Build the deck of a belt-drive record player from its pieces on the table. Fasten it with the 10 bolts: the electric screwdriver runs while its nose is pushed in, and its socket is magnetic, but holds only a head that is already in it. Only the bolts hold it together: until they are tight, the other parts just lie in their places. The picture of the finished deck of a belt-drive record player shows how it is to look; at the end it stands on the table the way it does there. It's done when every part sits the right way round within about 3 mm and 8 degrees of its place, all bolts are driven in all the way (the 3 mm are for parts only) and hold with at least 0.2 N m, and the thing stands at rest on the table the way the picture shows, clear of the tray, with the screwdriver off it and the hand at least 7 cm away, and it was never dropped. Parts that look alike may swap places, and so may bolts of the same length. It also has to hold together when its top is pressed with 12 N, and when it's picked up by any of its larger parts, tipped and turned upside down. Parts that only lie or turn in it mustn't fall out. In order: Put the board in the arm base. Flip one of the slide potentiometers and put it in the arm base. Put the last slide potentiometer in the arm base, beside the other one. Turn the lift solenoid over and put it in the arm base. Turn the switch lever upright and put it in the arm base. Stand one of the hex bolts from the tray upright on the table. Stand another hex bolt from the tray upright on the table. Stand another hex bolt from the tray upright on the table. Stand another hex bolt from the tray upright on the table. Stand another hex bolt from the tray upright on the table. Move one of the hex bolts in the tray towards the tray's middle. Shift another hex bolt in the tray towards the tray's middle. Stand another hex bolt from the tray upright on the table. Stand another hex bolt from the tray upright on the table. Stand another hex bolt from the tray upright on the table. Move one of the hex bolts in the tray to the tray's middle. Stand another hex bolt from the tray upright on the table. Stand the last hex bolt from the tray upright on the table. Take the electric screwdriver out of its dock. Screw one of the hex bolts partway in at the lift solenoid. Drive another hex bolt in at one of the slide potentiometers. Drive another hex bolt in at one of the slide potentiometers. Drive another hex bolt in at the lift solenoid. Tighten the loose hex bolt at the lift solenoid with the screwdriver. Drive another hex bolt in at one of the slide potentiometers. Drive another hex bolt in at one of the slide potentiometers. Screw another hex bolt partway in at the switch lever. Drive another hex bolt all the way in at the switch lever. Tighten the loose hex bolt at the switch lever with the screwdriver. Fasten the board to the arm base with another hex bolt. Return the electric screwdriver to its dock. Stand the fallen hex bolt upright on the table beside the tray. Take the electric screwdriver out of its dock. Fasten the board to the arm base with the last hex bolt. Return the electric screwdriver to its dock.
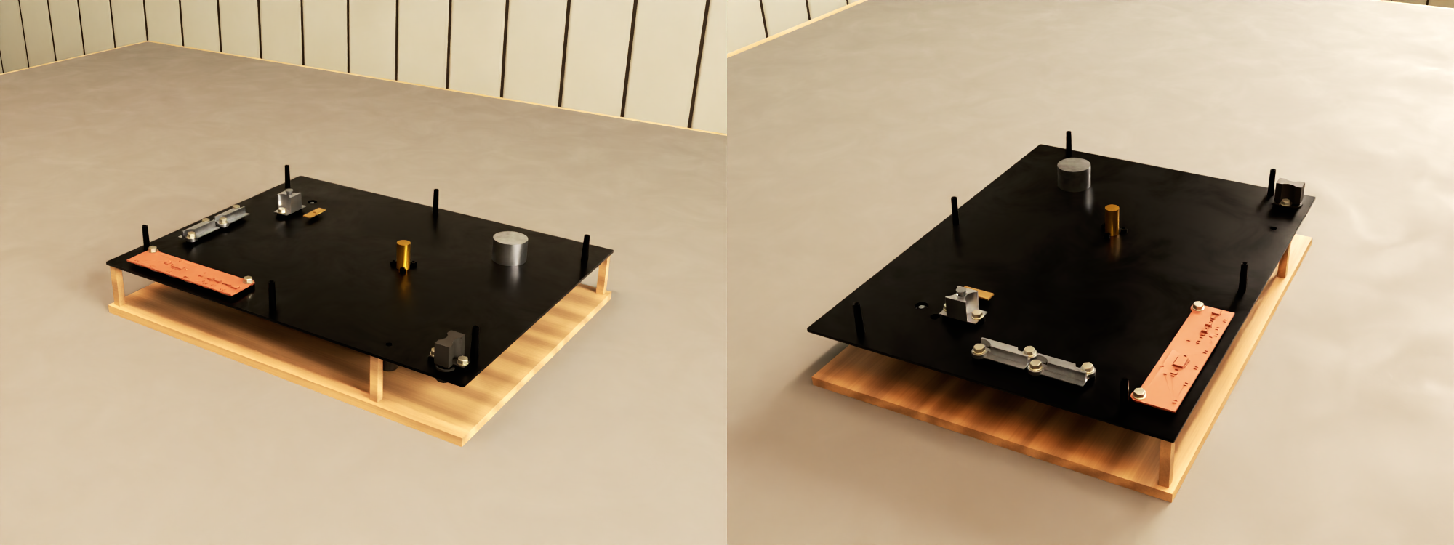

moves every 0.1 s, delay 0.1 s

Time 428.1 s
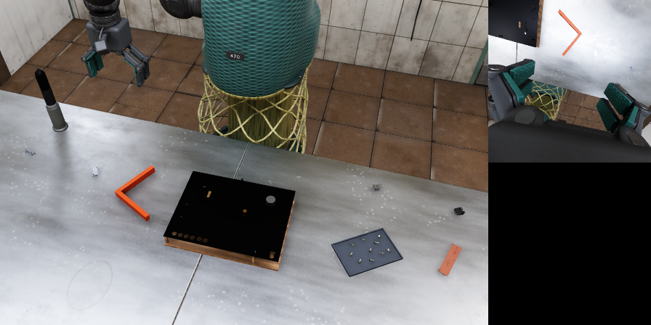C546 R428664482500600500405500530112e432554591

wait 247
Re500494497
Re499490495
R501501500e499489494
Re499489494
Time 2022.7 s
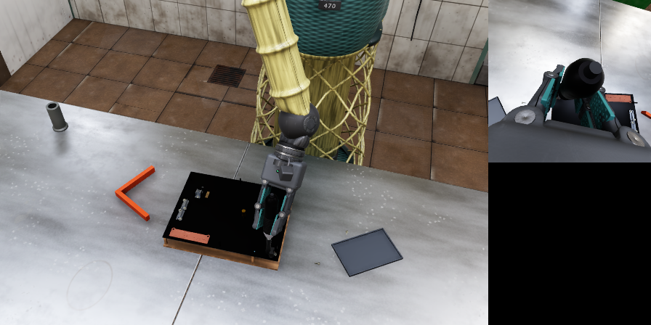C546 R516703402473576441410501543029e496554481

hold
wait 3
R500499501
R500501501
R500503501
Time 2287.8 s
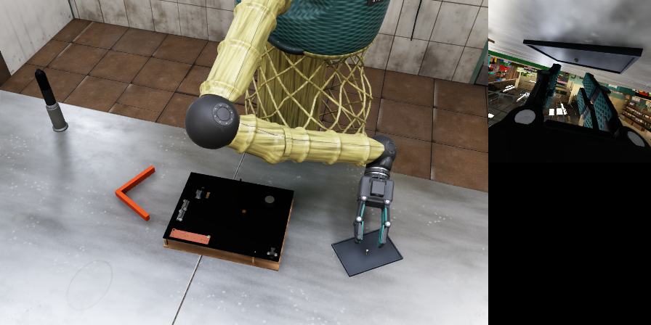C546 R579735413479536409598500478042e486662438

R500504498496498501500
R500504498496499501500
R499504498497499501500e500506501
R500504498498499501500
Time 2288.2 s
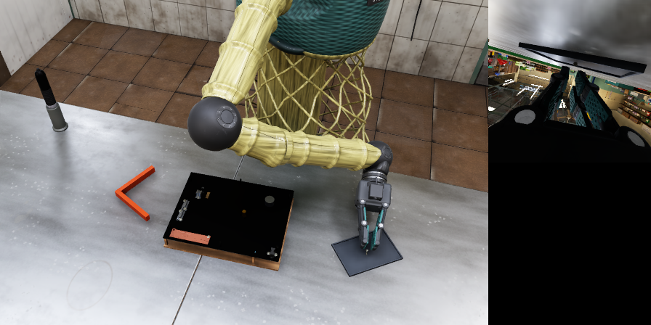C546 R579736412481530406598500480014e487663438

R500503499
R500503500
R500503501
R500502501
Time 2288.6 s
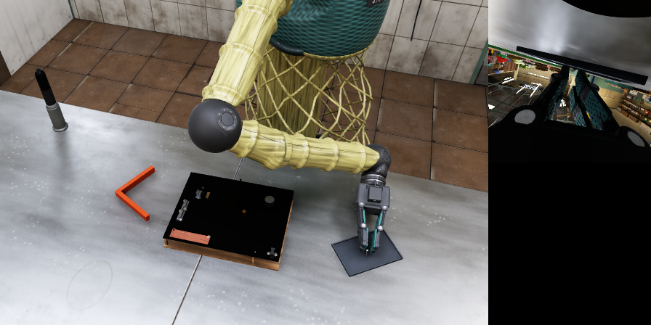C546 R579738412482528406598501481014e487665438

R500502501
R500502501
R501502500
R501502500
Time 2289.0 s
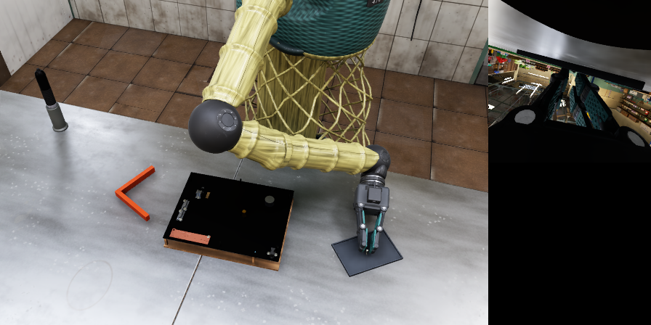C546 R579739412482528406598500481014e487665438

R500500500
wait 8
R501499500
hold
R501499500500501499494
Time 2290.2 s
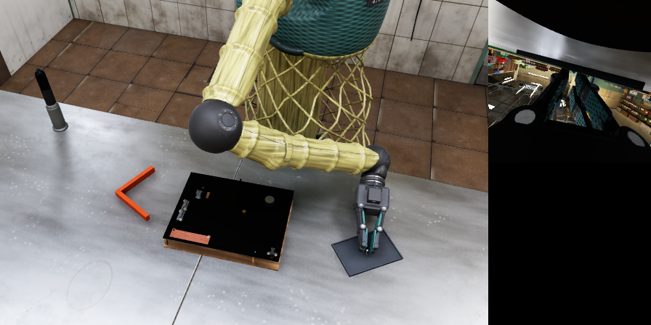C546 R579739412482528406598500481014e487665438

R501499501
hold
hold
hold
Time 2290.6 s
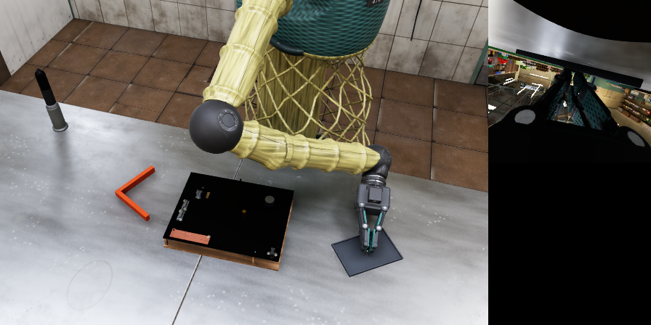C546 R579739412481529406598500480007e488665438

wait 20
R500497500
R500495500
R500492500
R500489501
R499484501503499500500
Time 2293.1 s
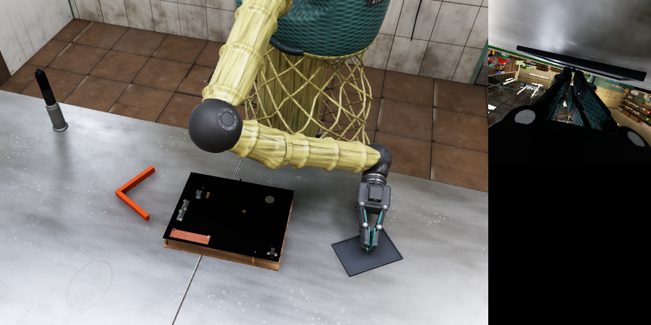C546 R579737412481529406598500480007e487664438

R497482500506498499500
R493482500510497498500
R490485499514496498500
R489488498517496498500
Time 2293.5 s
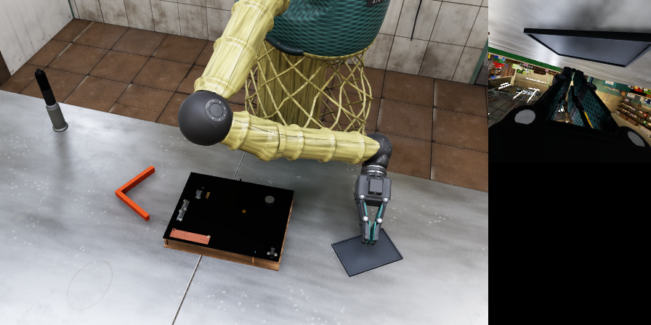C546 R577730412484537408598500483007e481658439

R488492499518496498500
R488494499518495497500
R487496499518495497500
R486497499518495498500
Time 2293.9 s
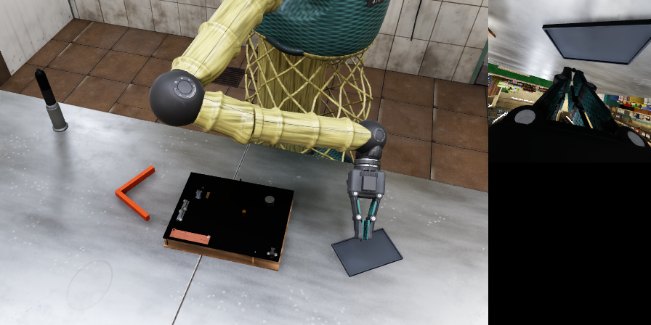C546 R572727412491559420599500489007e466648444

R486498499519495499500
R487499499519495499500
R488501499518495499500
R488502500518495499500
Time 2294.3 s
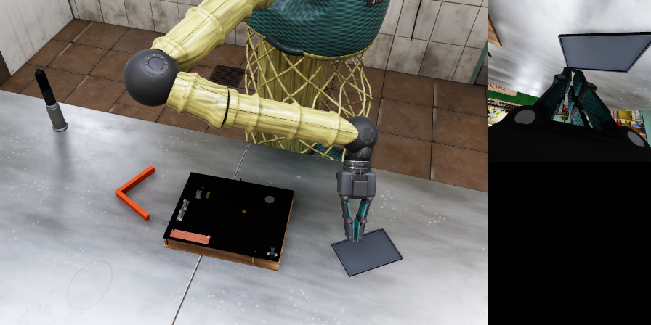C546 R567726411498579438600500496007e455640450

R488503500519496500500
R488504500519496500500
R488505500518495500500
R486506500518495501500
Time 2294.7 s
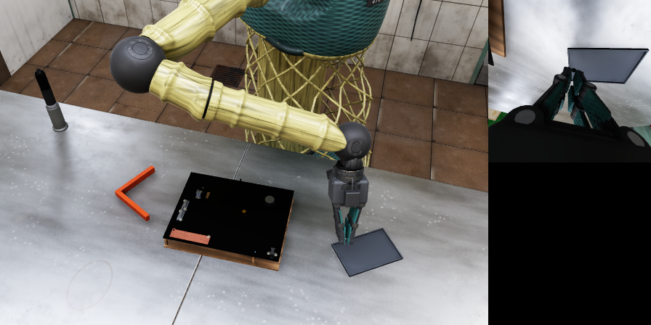C546 R561727411502592461600499502007e448636454

R486508500519495501500
R487510499518496501500
R488512499517496502500e503504498
R491513500514496502500
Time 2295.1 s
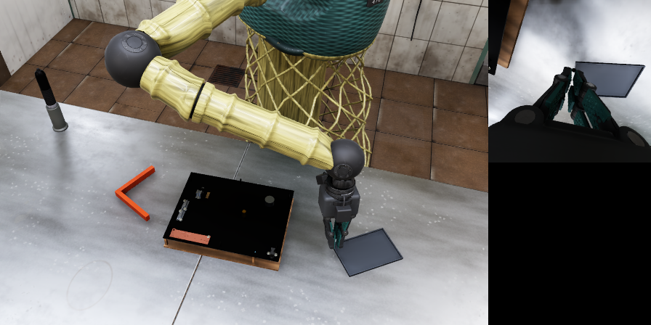C546 R556731411503599487600498509007e446634456

R493514500510497501500
R495513500506499501500
R497512501504500501500
R499508501
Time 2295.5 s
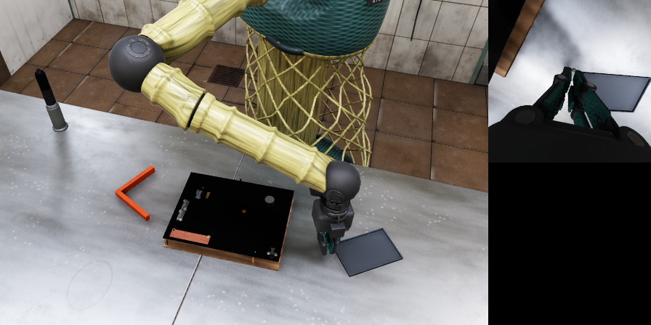C546 R552736411502600504599498513007e448636454

hold
hold
hold
hold
hold
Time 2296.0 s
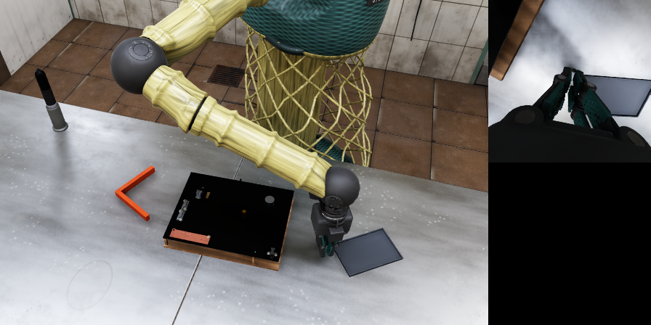C546 R552739411501600505599498513007e449637454

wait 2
R500502500
R500504500500499500500
R500505500
R500504500
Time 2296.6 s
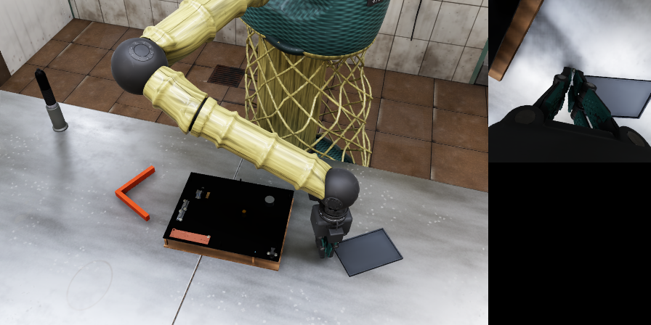C546 R552740411501600505599498514007e449637454

R501502500
R501501500
hold
hold
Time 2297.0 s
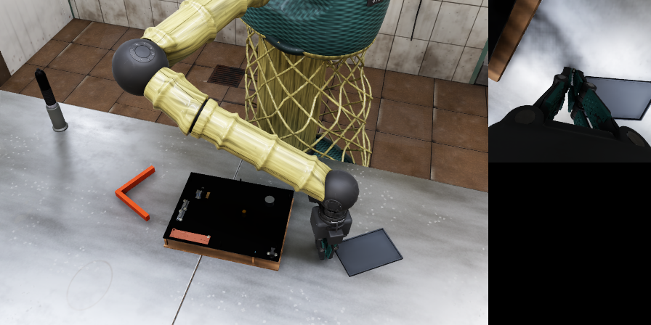C546 R552741411501600505599498514007e450637453

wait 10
R501500501
hold
R501500501
hold
R500500501
R500501501
hold
hold
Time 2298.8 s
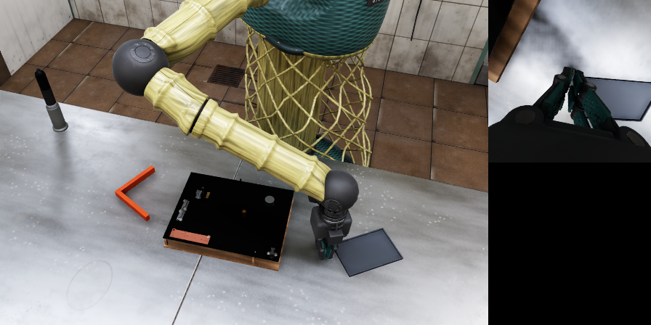C546 R552741411501600505599498514007e450637453

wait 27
R500499500500500500506
hold
hold
hold
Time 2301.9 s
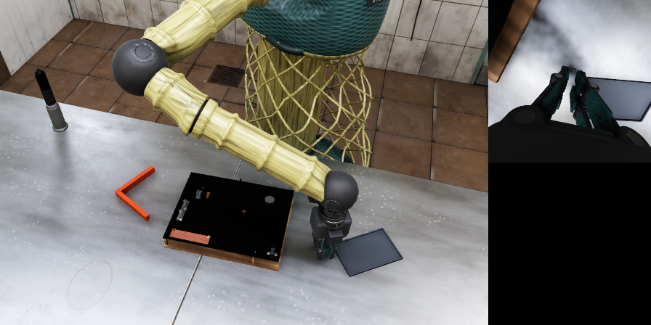C546 R552741411501600505599498514012e450637453

R501499500
R501498500
R501496500
R500494501
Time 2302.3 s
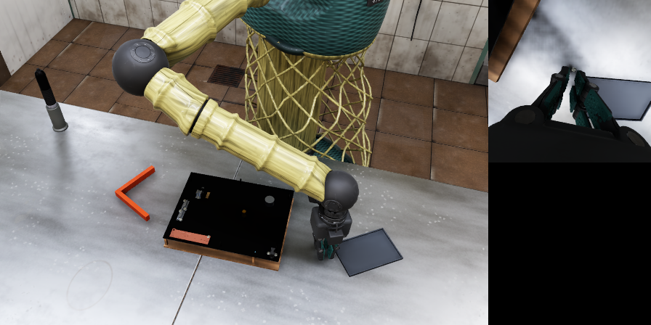C546 R552741411501600505599498514013e450637453

R500492501
R501489501
R504487501501500500521
R508487500503500501500
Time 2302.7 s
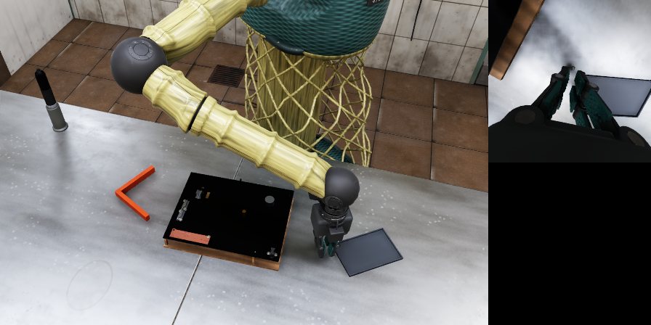C546 R552738411501600505599498514013e449636454

R514487500506500502540
R521486500510500502540
R526486499512500502540
R528488498512500503540
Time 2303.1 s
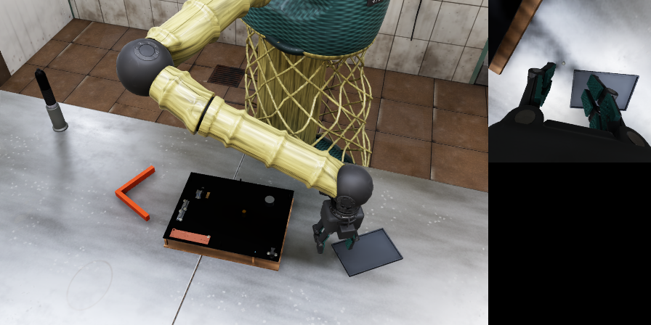C546 R557732411500599514599499514071e454636450

R526491498511500503515
R521495498509500502500
R516498499507500501500
R510500499505500501500
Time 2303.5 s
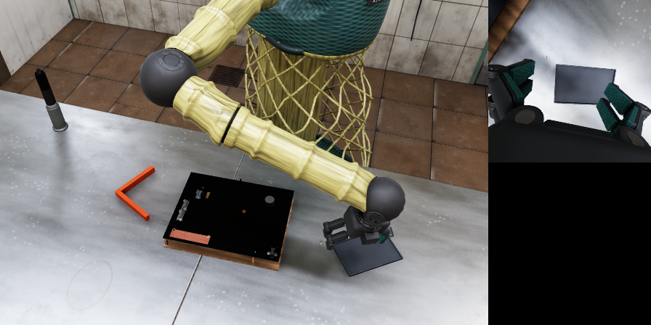C546 R568728410496595530599500513112e467636442

R506502500
R503501500501500500500
R501500501
hold
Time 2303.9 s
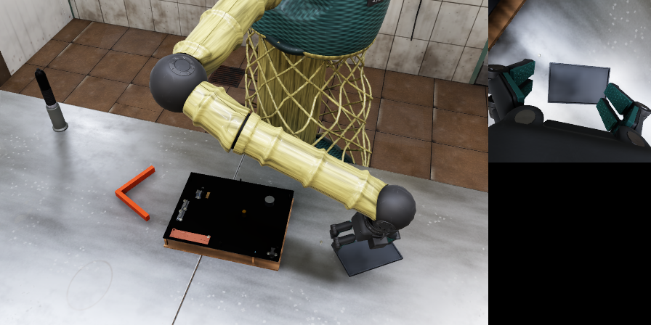C546 R571729410495594534599500514112e471637440

hold
hold
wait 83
R501487501e497499501
R501466502
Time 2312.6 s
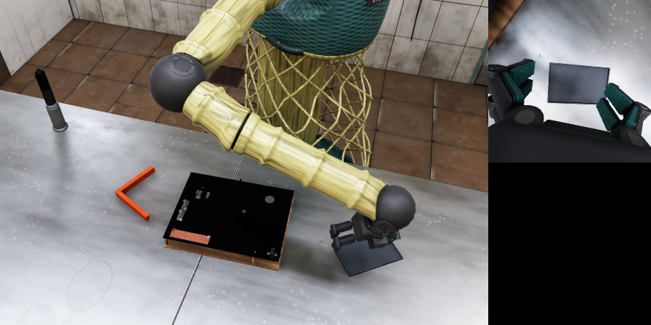C546 R571729410496594534599500513112e471637440

R501452501
R501448500
R501449500e495486502
R501448500
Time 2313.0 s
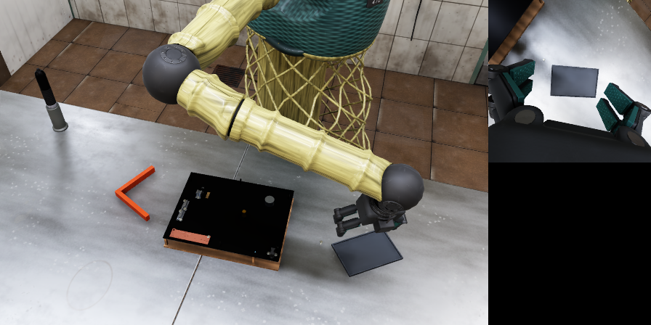C546 R571712410496594534599499513112e468632441

R500461500
R500482500
hold
R501501500
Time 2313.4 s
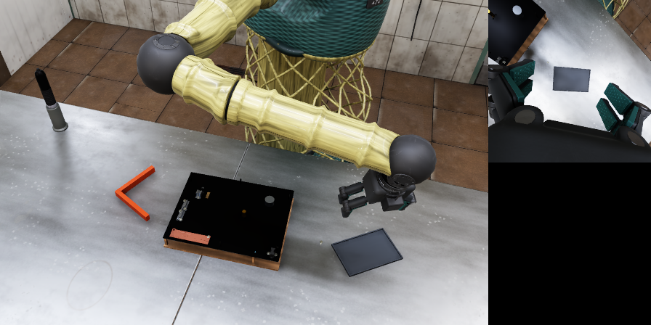C546 R571696410496594534599499513112e466627442

hold
R500499501
hold
hold
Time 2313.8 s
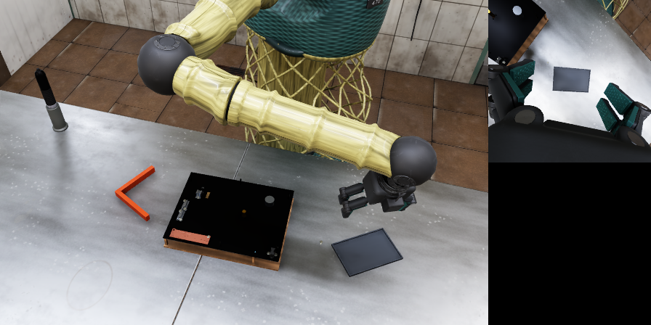C546 R571696410496594534599500513112e466627441

hold
R499500500 B500500496
R494499500500501500500 B500500490
R486499501500502500500 B500500481
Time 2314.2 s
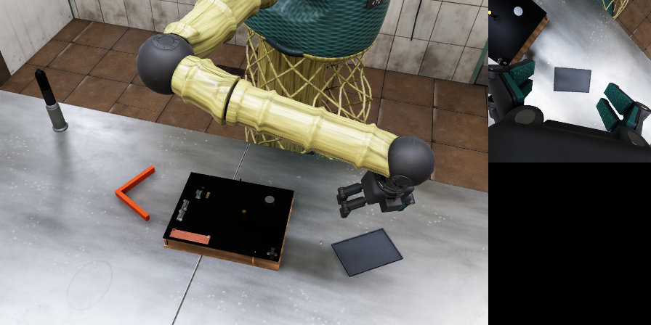C546 R569696410496594534599500513112e466627442

R480499501500503500500 B500500473
R477500502500503500500 B500500465
R477499503500504500500 B500500458
R478499503500504500500 B500500451
